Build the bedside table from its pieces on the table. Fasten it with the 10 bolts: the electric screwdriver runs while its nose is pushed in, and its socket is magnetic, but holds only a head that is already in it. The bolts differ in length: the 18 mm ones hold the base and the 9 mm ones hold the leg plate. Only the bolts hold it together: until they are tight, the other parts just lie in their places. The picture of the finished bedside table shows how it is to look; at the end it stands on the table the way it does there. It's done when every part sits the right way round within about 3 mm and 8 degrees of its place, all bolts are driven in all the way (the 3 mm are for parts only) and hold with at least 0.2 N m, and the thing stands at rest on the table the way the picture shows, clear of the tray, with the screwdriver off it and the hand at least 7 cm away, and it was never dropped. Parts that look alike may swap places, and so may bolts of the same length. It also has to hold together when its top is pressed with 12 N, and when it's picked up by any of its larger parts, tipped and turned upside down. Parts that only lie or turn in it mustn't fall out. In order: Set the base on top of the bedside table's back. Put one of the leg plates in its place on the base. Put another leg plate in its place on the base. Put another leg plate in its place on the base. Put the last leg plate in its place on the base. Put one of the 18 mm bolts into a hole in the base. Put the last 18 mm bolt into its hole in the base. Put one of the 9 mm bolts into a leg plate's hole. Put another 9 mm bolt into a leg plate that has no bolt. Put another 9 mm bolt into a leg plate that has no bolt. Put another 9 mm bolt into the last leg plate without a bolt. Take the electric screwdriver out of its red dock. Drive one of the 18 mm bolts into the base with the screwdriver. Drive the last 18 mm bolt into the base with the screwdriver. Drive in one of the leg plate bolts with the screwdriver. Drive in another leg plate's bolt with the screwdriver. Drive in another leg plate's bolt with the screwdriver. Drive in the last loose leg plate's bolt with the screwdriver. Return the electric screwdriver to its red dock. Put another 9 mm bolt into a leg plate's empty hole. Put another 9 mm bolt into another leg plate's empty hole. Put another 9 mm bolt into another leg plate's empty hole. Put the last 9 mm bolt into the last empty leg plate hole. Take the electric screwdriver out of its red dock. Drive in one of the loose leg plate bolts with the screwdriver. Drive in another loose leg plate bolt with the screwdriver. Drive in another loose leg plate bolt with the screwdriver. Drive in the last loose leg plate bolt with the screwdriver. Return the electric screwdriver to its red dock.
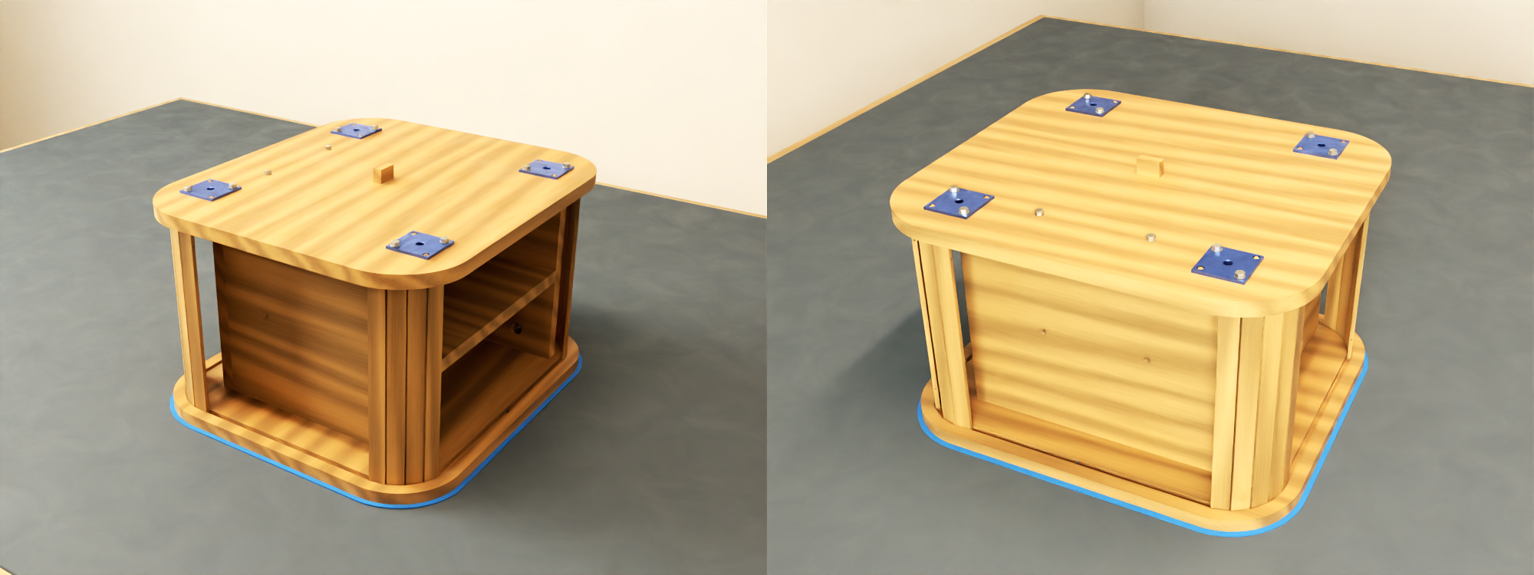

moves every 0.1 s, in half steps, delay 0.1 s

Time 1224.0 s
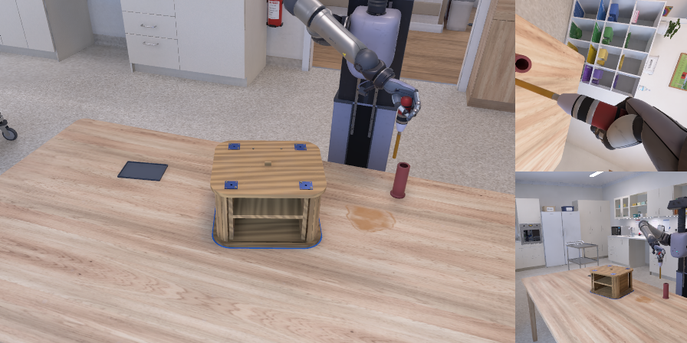C534 R609656544512562423599495512000t511541600i517540602m502539602r490540602e531597620

R556518530500480500500
hold
R516502511500494500500
hold
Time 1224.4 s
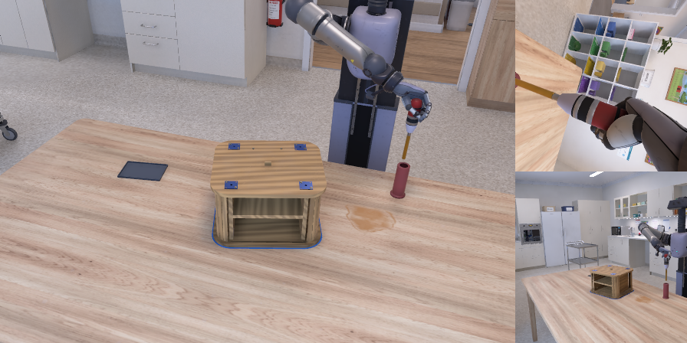C534 R616658548519562424598495520000t511541600i517540602m502539602r490540602e532601618

hold
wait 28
R502498501
R501502498
R502510494
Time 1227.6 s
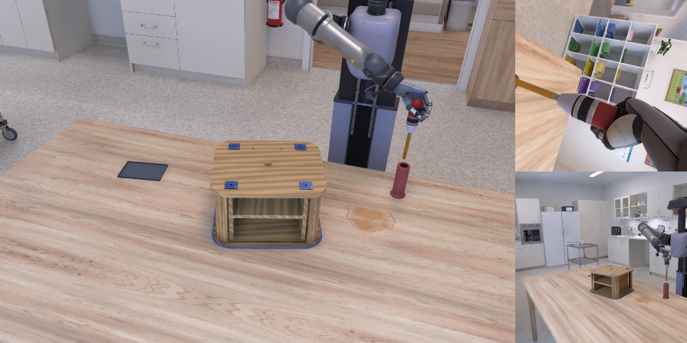C534 R616658548519562424598494520000t511541600i517540602m502539602r490540602e532601618

R502522492498500499500
R502534492
R504550495
R502560499
